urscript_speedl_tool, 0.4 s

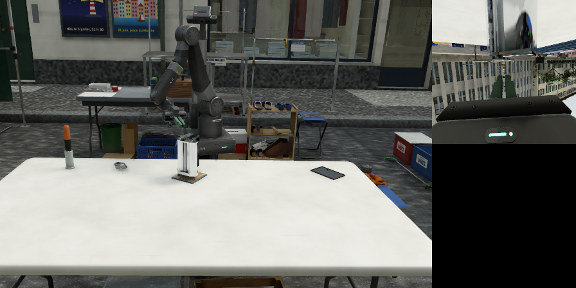R -155 504 1837, 46 27 -84, 87 5 49, 6. Base. Camera 1518, 1 31 95, 100 -2 0

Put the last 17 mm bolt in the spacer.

speedl(in_tool([0.015, -0.002, 0.051, 0.01, -0.41, 0.00]), a=5)
rq_move(255)
set_base([0.000, 0.000, 0.000])
